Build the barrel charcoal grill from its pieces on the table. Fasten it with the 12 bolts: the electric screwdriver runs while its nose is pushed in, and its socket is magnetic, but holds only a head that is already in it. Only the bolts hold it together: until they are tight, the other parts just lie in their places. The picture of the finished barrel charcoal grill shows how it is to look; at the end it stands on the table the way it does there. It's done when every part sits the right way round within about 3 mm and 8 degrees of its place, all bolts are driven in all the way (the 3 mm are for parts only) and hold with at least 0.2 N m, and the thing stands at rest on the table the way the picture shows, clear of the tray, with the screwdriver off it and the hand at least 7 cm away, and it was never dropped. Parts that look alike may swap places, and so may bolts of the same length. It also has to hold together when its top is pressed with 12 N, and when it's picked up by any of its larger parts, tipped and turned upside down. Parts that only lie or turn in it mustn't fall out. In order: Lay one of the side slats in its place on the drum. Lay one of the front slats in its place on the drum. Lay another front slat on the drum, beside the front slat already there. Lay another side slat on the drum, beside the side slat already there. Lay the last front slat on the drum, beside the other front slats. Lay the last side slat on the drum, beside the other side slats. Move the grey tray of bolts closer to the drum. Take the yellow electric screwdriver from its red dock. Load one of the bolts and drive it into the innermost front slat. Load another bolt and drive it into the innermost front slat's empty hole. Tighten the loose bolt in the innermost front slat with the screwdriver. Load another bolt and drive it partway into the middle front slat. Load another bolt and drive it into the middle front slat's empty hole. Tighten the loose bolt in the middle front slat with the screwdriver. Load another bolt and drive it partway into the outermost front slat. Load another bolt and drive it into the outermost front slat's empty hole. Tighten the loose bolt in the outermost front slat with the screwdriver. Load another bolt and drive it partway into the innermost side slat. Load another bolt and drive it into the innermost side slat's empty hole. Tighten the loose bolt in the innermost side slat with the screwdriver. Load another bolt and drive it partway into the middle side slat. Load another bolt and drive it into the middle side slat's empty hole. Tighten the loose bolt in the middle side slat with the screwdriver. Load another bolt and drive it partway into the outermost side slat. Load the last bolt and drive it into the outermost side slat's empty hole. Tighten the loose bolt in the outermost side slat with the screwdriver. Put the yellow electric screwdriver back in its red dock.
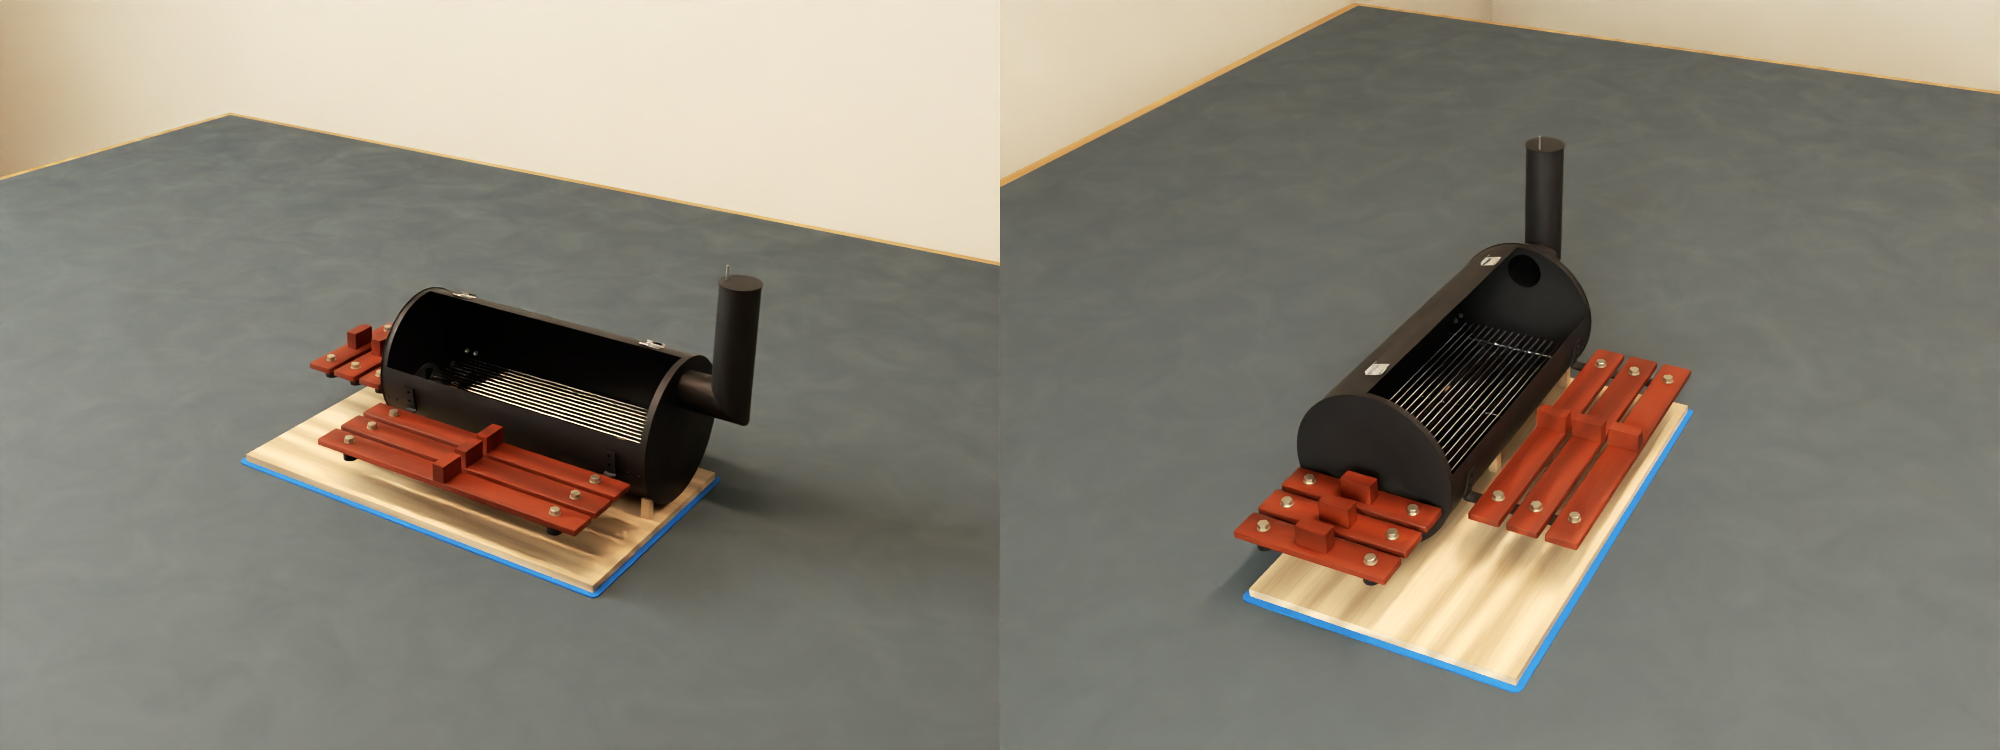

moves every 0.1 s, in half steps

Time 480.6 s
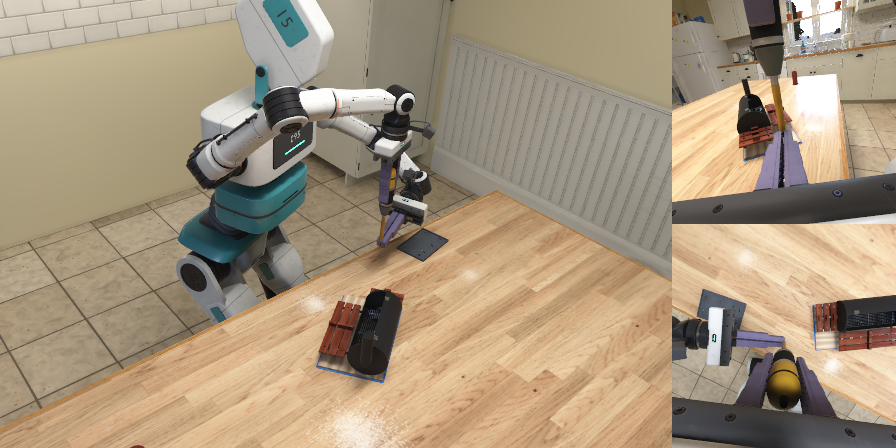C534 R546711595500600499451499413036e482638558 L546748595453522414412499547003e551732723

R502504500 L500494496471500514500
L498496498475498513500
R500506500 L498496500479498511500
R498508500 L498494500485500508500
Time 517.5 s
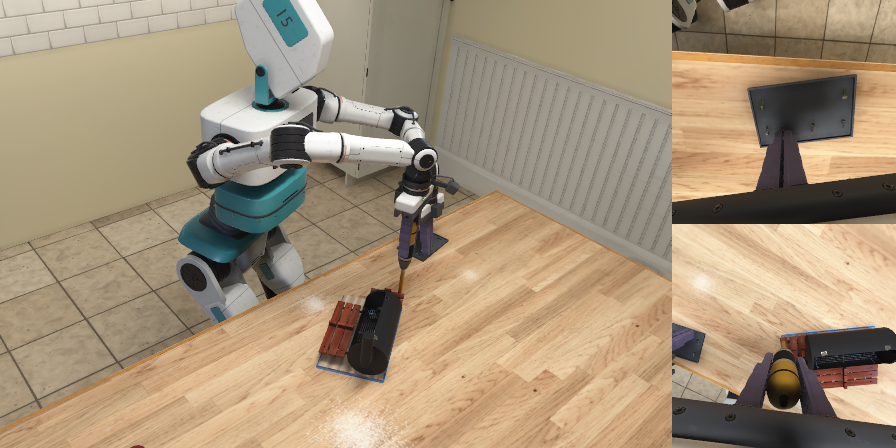C534 R558730562500600499452499412036e486653545 L585775625513598489561500579002e566707707

R500502498
R500502498
R500504500
hold
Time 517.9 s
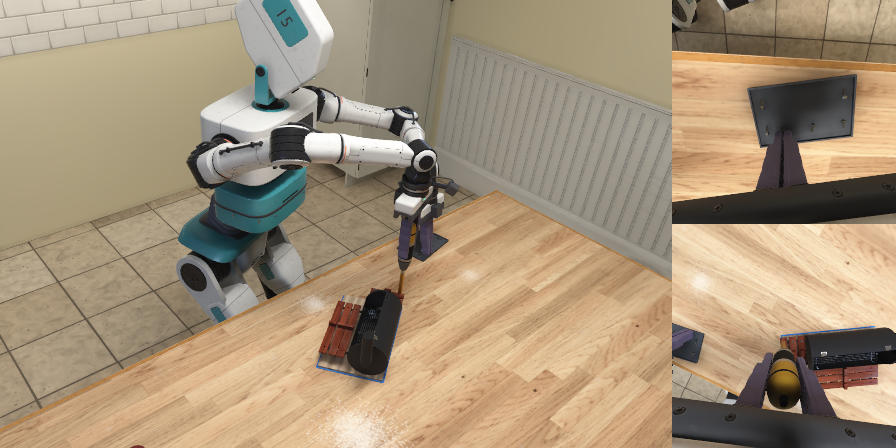C534 R558730562500600499452499412036e486653545 L585775625513598489561500579002e566707707

hold
hold
hold
hold
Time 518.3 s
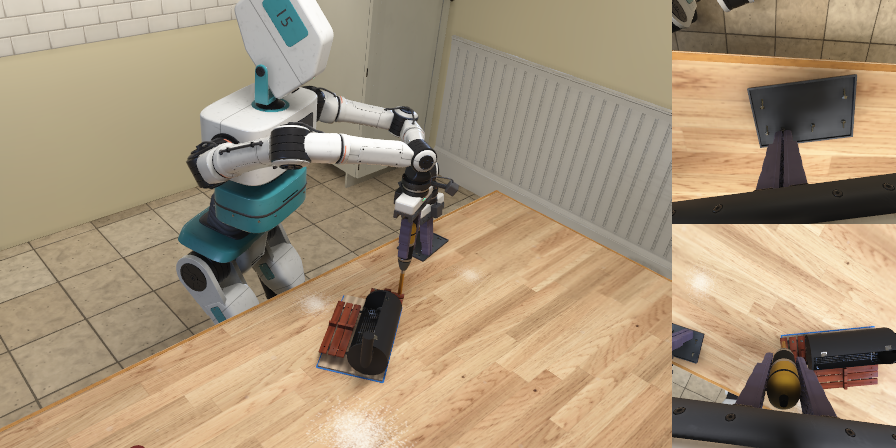C534 R557730562500600499452499412036e486653545 L585775625514598489561500579002e566707707

hold
R500502504
R503504508
R503504508
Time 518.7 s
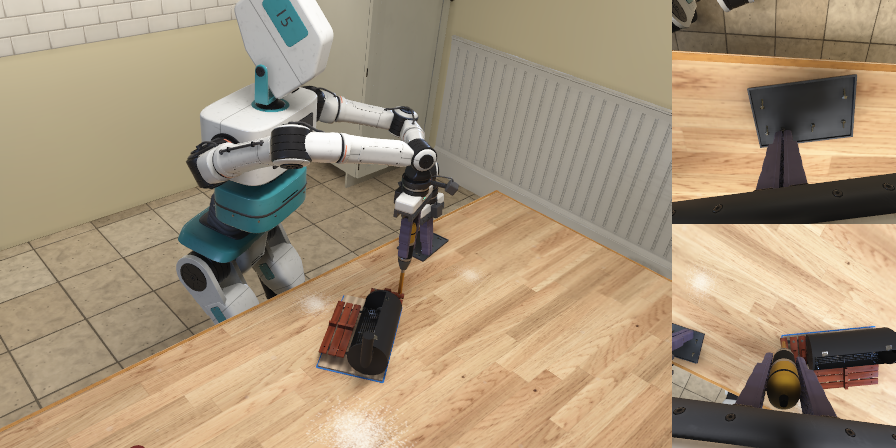C534 R558730563500600498452498412036e486653545 L585775625514598489561500579002e566707707

hold
R500504502
R500506498
R497506494
